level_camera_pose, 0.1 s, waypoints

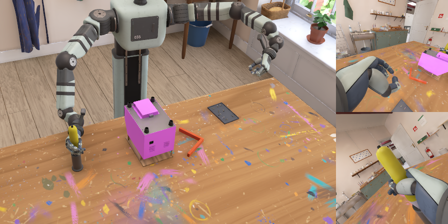R -266 1070 1066, 74 -3 -68, -67 -13 -73, 0, tips 15 52 98, 17 64 106, 4 35 102, -10 42 99. L 445 930 1470, -77 62 -13, -17 0 99, 4, tips 15 -27 90, 15 -51 91, 5 -36 62, -9 -34 55. Base. Camera 1218, 4 63 78, 100 -7 0
R433768516574497432433487427000t500500500i500500500m500500500r500500500 L611733618423562487483500599004t500500500i500500500m500500500r500500500 B500500500

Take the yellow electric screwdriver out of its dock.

R433768516574496432433486427000t500505497i500499500m501498499r500501500 L611733618423562488485501599003m499500500 B500501500
